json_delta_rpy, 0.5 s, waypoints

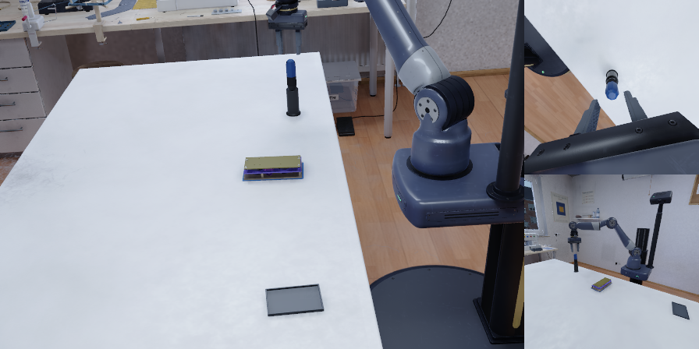R 421 -472 218, -1 0 -100, 96 -29 -1, 46. Base. Camera 447 1427 900, 4 -86 -51, -100 0 -8

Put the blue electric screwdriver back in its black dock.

{"done": true}
